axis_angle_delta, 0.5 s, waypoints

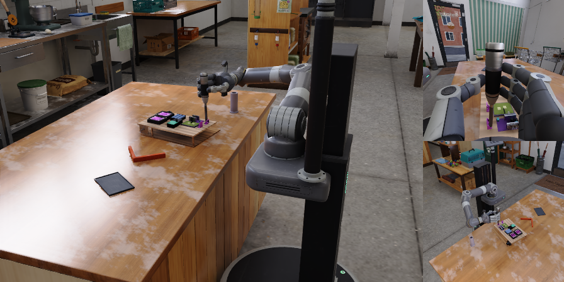R 489 -315 215, 30 95 1, 95 -30 -3, 27, tips 0 -27 175, 30 23 178, 0 24 178, -30 23 177. Base. Camera -206 1396 751, 34 -86 -39, -93 -36 -2

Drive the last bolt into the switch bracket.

position: 0.0 0.2 0.2; rotation: -0.10 0.78 0.61 0.1; gripper: 1.3; thumb: 0.0 2.9 -1.2; index: 0.0 -1.7 -0.6; middle: 0.0 -1.2 -0.3; ring: 0.0 -1.7 -0.7
base: 0.0 0.0 0.0
